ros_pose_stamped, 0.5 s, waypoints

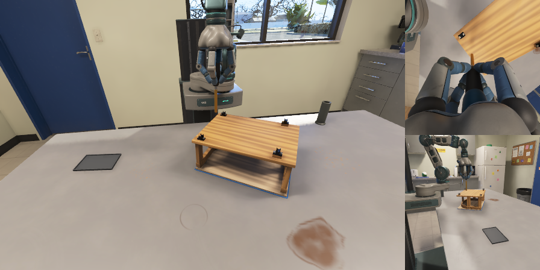R 401 0 296, 4 -1 -100, 91 -41 4, 17, tips 0 -18 154, 17 0 155, 0 18 155, -17 0 155. Base. Camera 1024 -125 448, -86 10 -51, 14 99 -4
pose: {position: {x: 0.4015, y: 0.0000, z: 0.2958}, orientation: {x: 0.839, y: 0.544, z: 0.013, w: 0.017}}
gripper: {position: 0.0166}
thumb: {thumb_x: 0.0000, thumb_y: -0.0178, thumb_z: 0.1545}
index: {index_x: 0.0174, index_y: 0.0000, index_z: 0.1548}
middle: {middle_x: 0.0000, middle_y: 0.0179, middle_z: 0.1549}
ring: {ring_x: -0.0174, ring_y: 0.0000, ring_z: 0.1549}
base: {forward: 0.0000, left: 0.0000, turn_left: 0.000}

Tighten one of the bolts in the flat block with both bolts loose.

pose: {position: {x: 0.3529, y: 0.0247, z: 0.2871}, orientation: {x: 0.837, y: 0.546, z: 0.011, w: 0.014}}
gripper: {position: 0.0012}
thumb: {thumb_x: 0.0010, thumb_y: 0.0025, thumb_z: 0.1423}
index: {index_x: -0.0136, index_y: -0.0040, index_z: 0.1328}
middle: {middle_x: 0.0040, middle_y: -0.0131, middle_z: 0.1319}
ring: {ring_x: 0.0126, ring_y: -0.0040, ring_z: 0.1329}
base: {forward: 0.0001, left: -0.0001, turn_left: 0.000}
